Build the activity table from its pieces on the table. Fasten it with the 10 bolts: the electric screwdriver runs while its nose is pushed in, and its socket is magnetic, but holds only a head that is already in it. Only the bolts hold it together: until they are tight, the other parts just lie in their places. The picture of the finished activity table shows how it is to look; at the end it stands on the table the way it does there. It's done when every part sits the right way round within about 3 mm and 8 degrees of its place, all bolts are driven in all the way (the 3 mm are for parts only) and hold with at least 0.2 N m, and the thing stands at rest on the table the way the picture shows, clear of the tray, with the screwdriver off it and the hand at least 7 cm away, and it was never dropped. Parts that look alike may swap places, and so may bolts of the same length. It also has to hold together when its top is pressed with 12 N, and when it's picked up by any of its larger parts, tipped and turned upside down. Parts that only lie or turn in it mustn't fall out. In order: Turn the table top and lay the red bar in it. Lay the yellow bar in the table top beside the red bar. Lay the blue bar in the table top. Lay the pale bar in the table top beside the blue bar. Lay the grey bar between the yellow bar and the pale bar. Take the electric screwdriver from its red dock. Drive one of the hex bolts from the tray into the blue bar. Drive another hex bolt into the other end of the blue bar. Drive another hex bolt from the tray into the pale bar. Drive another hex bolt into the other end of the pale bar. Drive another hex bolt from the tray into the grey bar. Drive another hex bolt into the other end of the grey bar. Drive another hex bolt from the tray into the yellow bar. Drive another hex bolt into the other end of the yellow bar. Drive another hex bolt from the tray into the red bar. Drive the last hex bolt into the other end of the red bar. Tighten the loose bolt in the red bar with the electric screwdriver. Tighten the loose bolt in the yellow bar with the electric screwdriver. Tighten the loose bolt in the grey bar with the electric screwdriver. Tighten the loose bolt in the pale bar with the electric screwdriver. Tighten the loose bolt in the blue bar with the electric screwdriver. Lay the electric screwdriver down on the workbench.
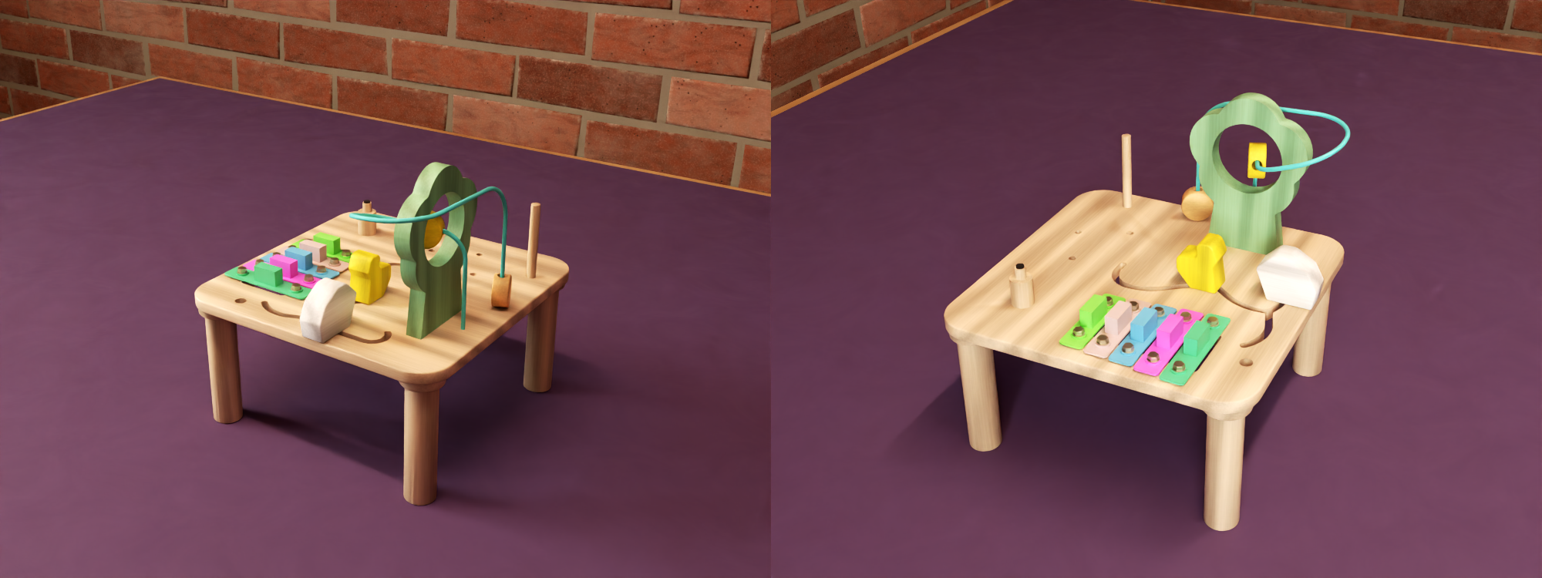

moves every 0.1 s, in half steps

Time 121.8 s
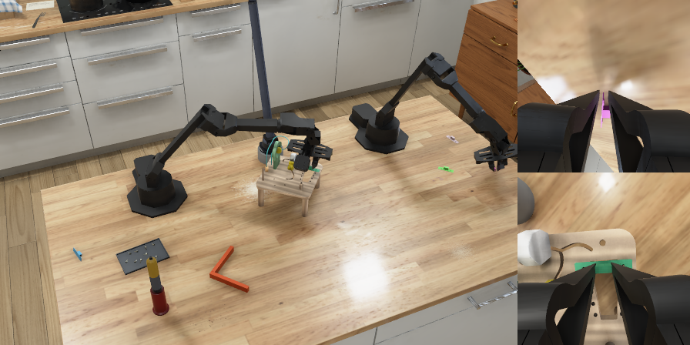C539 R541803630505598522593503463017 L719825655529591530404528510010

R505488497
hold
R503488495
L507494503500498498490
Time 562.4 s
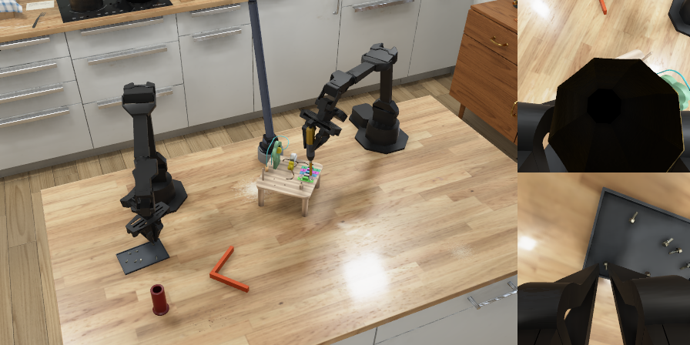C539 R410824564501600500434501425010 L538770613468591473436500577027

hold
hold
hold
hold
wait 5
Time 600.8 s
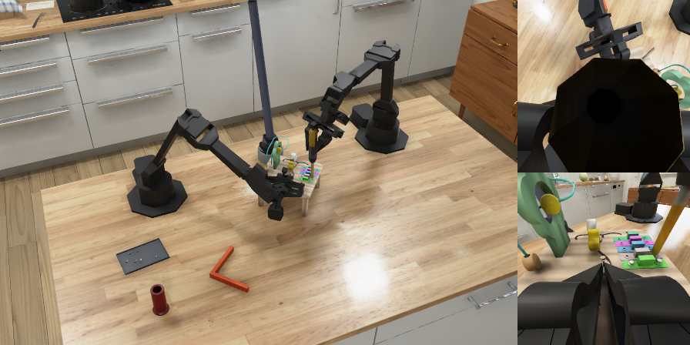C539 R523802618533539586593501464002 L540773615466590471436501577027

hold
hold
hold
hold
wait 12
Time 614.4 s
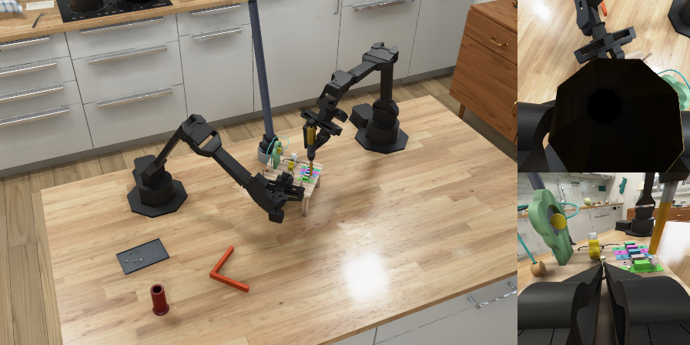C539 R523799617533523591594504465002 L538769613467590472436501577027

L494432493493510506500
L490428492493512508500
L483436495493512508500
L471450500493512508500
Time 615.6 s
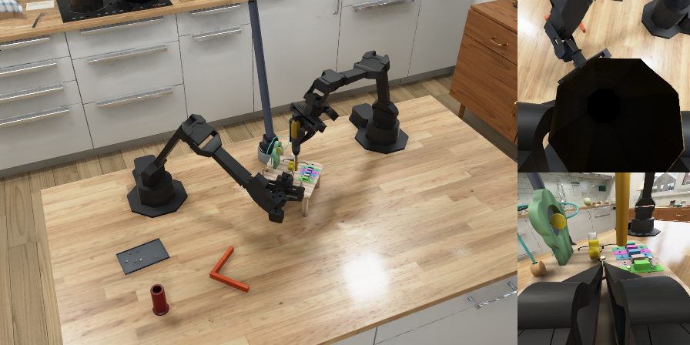C539 R523799617533523591594504465002 L524763612461589479452500588027

L460466504491516508500
L471466506491516508500
L483466508493512508500
L494466509
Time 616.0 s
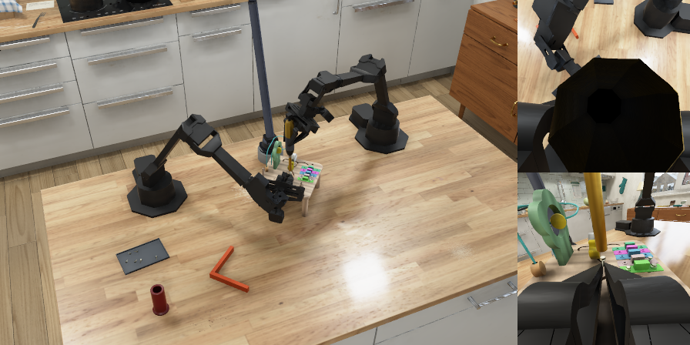C539 R523799617533523591594504465002 L520763613459589481459501591027

L496466511
L498466511
L500464510
L500462510
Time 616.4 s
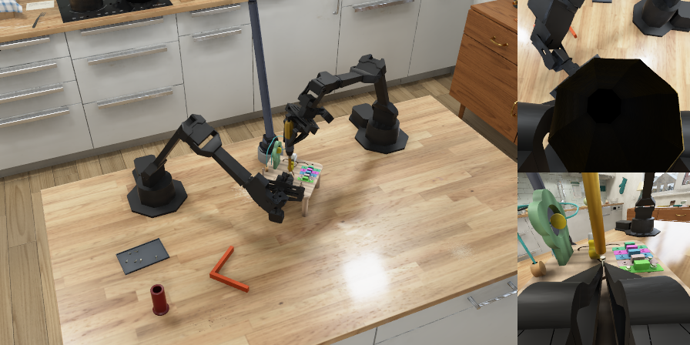C539 R523799617533523591594504465002 L520764613459589481460500591027

hold
hold
hold
hold
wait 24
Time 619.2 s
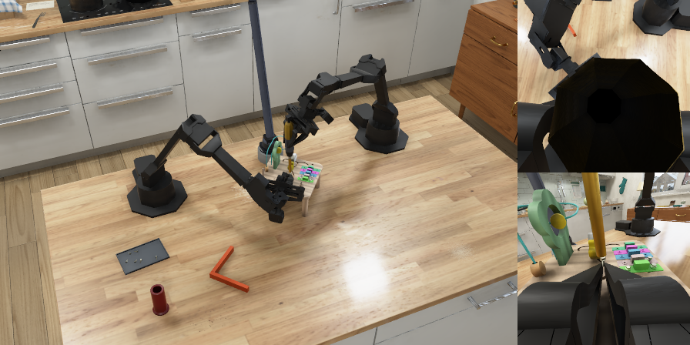C539 R523799616533523591594504465002 L520764613459589482460500592027

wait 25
L504448509
L508448509
L510448508
L509448506
L509448504
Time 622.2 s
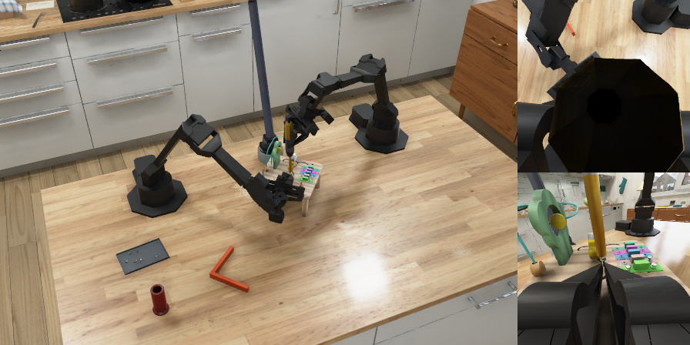C539 R523799616533523591594504465002 L520765614459590483460500592027

L507450505
L507452505
L508454507
L508456507
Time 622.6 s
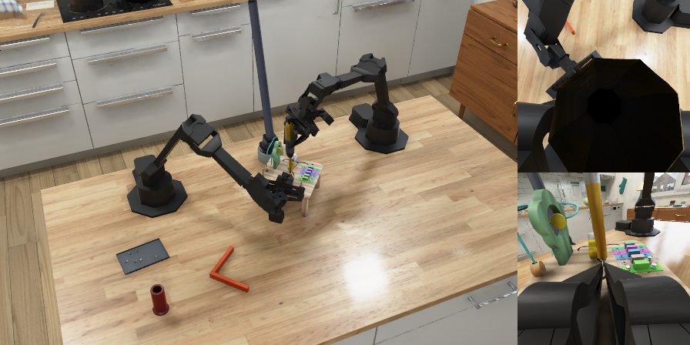C539 R523799616533523591594504465002 L520766614459590483460500592027

L508458509
L506458507
L506458509
hold
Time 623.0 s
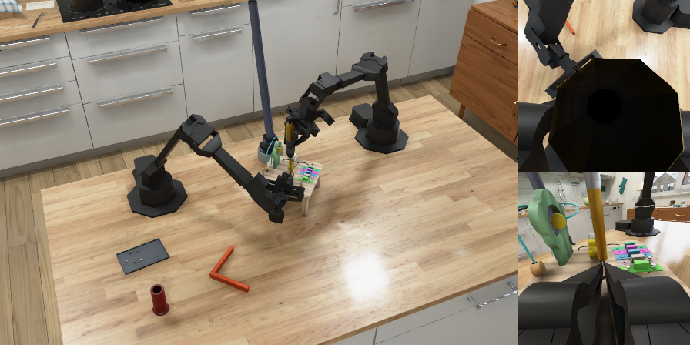C539 R523799616533523591594504465002 L521766614458589482460500592027

L504458507493502508500
L505460505493508508500
L507464505493516508500
L505470503495520507500
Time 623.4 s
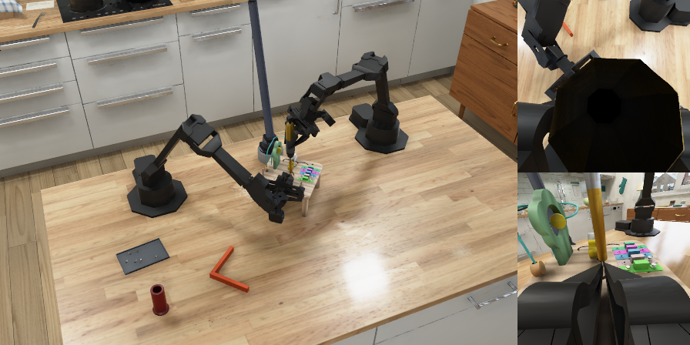C539 R523799616533523591594504465001 L521766615457589483465501594027

L504476499495520507500
L501474496
L499470494
hold
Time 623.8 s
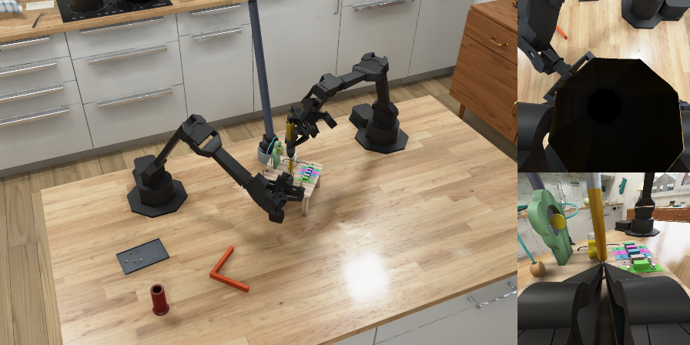C539 R523799616533523591594504465001 L521766615455589487472500596027

hold
L499470494
hold
hold
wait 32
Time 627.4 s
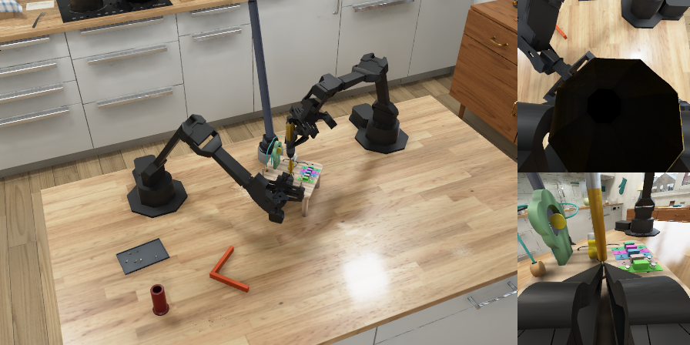C539 R523799616533523591593504465001 L521766615456589487472500596027

hold
hold
R504484497499500496514
R504484497499500496509
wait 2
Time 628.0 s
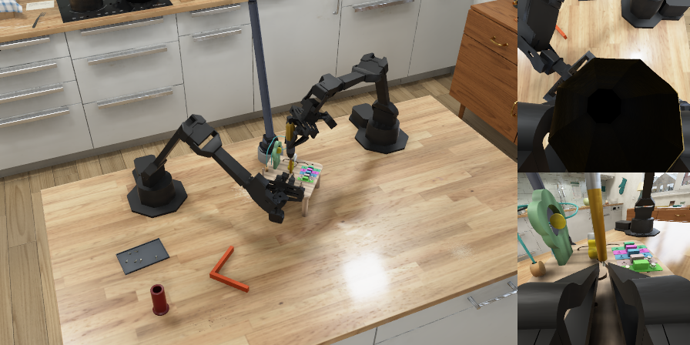C539 R523799616533523591593504465010 L521766615456589487472500596027

R503480495499500494500 L499466496
R502470491 L499462496
R499462486496500493500 L497456496
R495460477 L499454496
R487458468492504491500 L497454496495496505500
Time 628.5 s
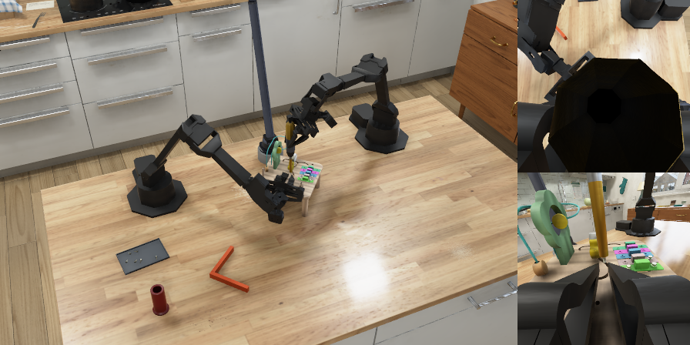C539 R523799616533523592594505465010 L521765615456589487472500596027

R473460461485504489500 L496456499495488505500
R454464457479506488500 L496456503495480503500
R435472452468506486500 L502452510493474504500
R419474446460508486500 L510448516493474504500
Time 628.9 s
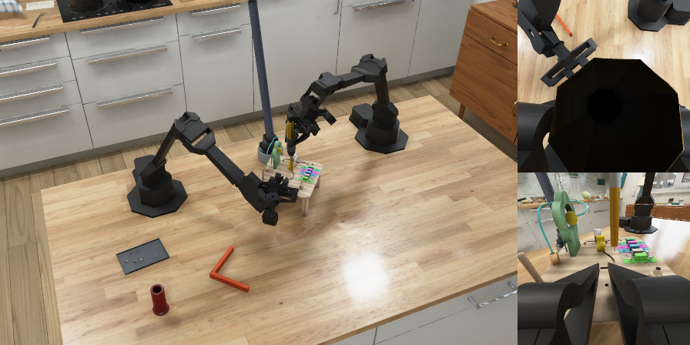C539 R517798610535529589593499463010 L521764614459590484463500593027

R405480438452508488500 L518448519491472504500
R394486432448508488500 L528450517489472504500
R387492430445506489500 L532456514489472504500
R385496428443502492500 L527466513489472504500
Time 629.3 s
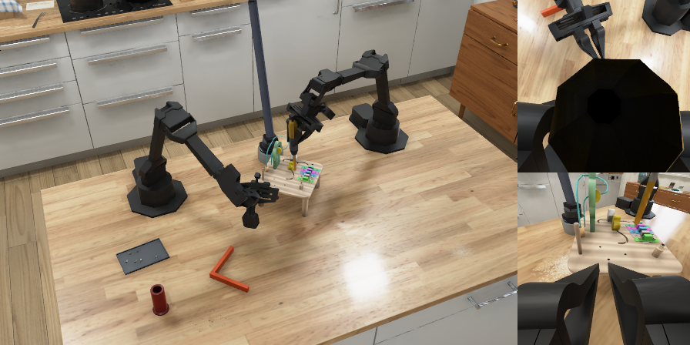C539 R501798600540549578591485462010 L524765615464591477449501586027

R382500427443500494500 L523472512491472504500
R380502425444496495500 L515474511491474504500
R377506422444494497500 L508472509
R375510420445492501500 L506466507
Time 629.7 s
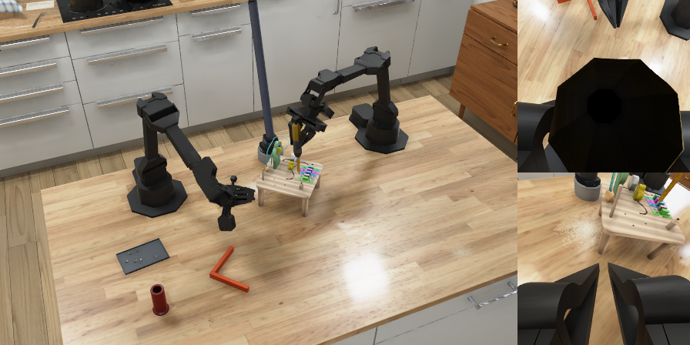C539 R483800589540568561592474470010 L527768616470591472437503578027

R375514422446492503500 L507460503
R374516424446490507500 L510456500
R375518428449486509500
R377518430449484511500 L510454500
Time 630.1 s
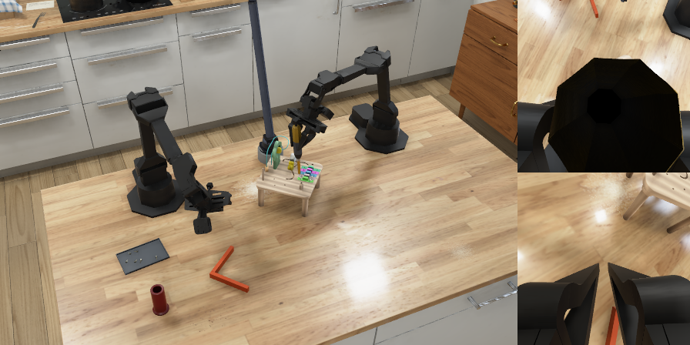C539 R463804577534584542594470483010 L527770616471591472436503577027

R380518427451482512500 L508452500
R382520425454482516500
R380520425457480517500
R378524428459478519500
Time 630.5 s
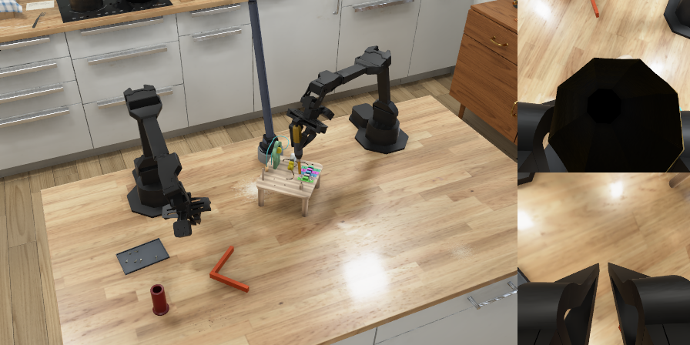C539 R445809566523594525597476500010 L528770616471591472436503577027

R378530428462478522500
R381536429466478523500
R390534433470478523500
R404536443476478521500
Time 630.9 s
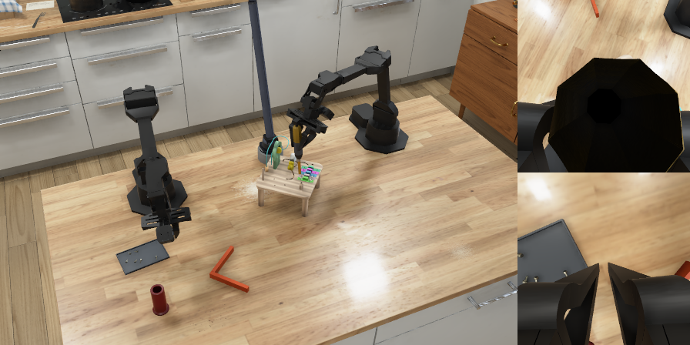C539 R426814555510599508598489516010 L528770616471591472436503577027

R423532455481482516500
R442530467486486513500
R461528480491492508500
R475526487495496505500
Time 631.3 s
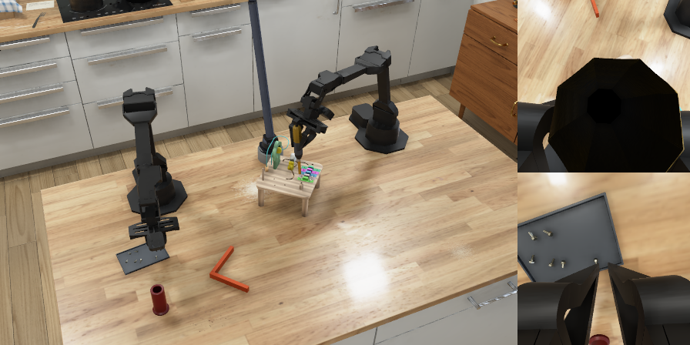C539 R416820549502600501597498524010 L528770616471591472436503577027

R484522493
R491518496
R493512497
hold
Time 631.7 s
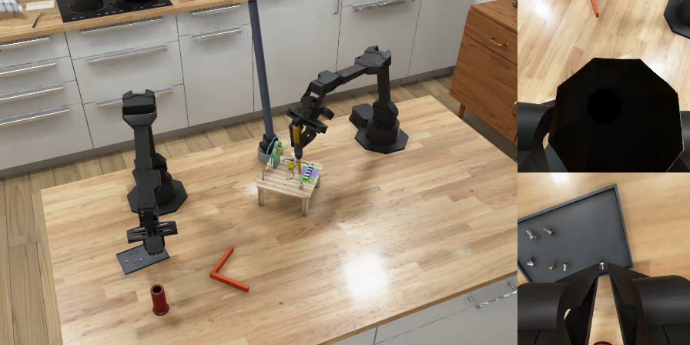C539 R415823549500600500597499525010 L528770616471591472436503577027

hold
hold
hold
hold
hold
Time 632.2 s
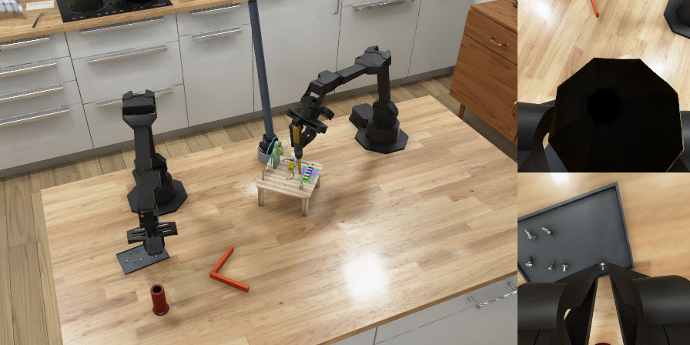C539 R415824548501600500597499525010 L528770616471591472436503577027

hold
hold
hold
hold
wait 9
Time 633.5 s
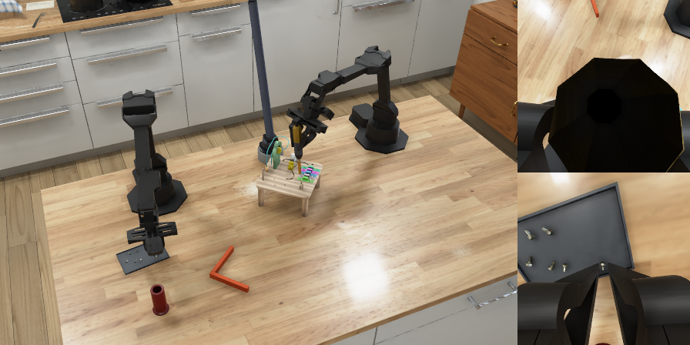C539 R415824549501600500597499525010 L528770616471591472436503577027

hold
hold
hold
hold
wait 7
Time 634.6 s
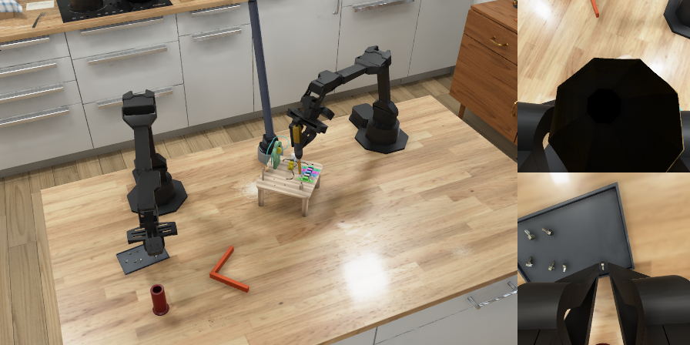C539 R415824549500600500597499525010 L528770616471591472436503577027

hold
hold
hold
R497498496
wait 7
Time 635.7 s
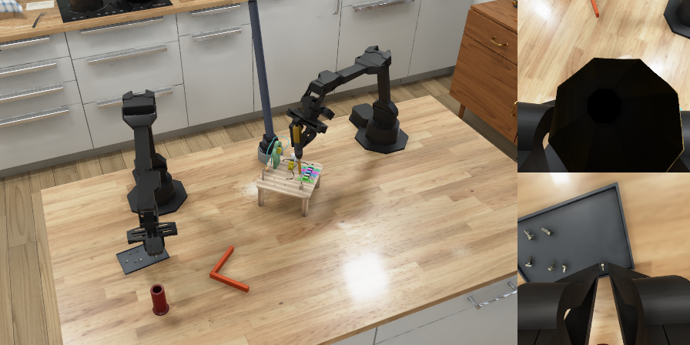C539 R415824549500600500597499525010 L528770616471591472436503577027

hold
hold
hold
hold
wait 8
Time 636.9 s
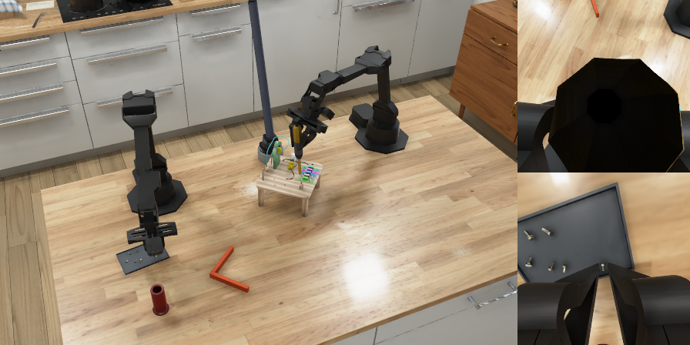C539 R414824549500600500597499525010 L528770616471591472436503577027

hold
hold
hold
hold
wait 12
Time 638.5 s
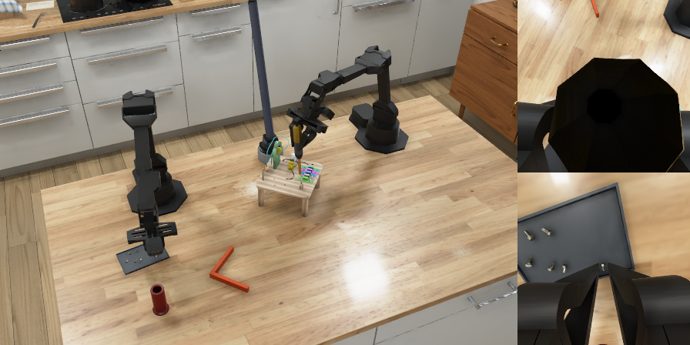C539 R414824549500600500597499525010 L528770616471591472436503577027

hold
hold
hold
hold
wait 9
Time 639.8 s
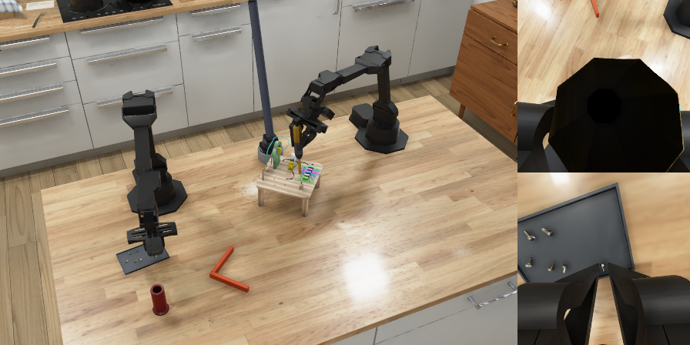C539 R414824549500600500597499525010 L528770616471591472436503577027

hold
hold
hold
hold
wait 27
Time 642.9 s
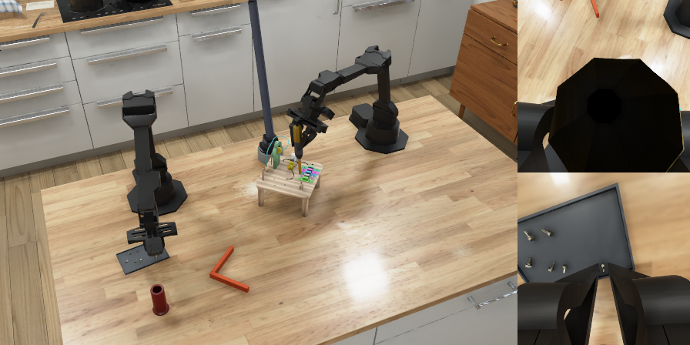C539 R414824549500600501597499525010 L528770616471591472436503577027

hold
hold
hold
hold
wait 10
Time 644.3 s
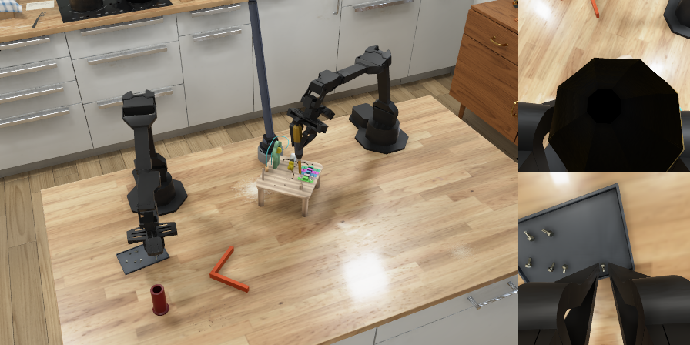C539 R414824549500600501597499525010 L528770616471591472436503577027

hold
hold
R499498494 L504456501
R498502492 L509458504
R498506490 L511460506
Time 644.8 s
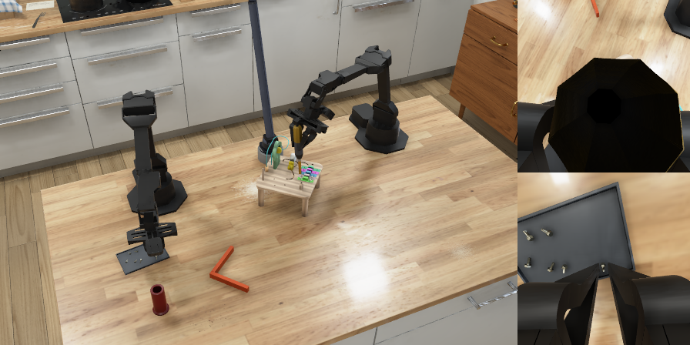C539 R414824549500600501597499525010 L528770616471591472436503577027

R498508488 L514460507
R498506488
R498502488 L511456502
R498498488 L508456500
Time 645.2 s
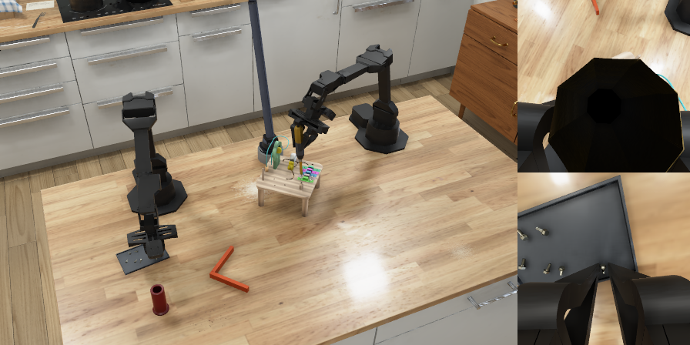C539 R414826548500600501597499525010 L529771617471591472436503577027

hold
hold
hold
R498494490496500499490
